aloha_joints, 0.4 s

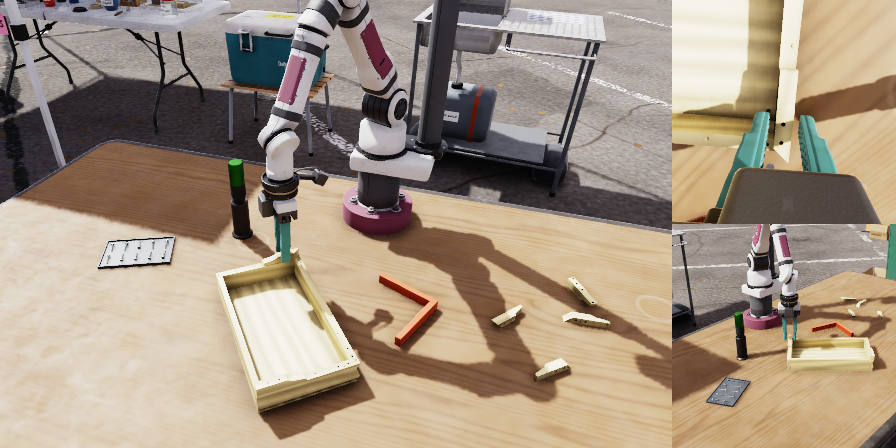R joints 23 27 125 -9 33 20, 293 -129 67, 0 -1 -100, -77 -64 1, 24. Camera 1044 201 688, -79 -23 -56, -29 96 2
[0.409, 0.471, 2.182, -0.164, 0.569, 0.348, 0.30]

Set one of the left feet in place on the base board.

[0.330, 0.357, 2.179, -0.176, 0.659, 0.165, 0.60]
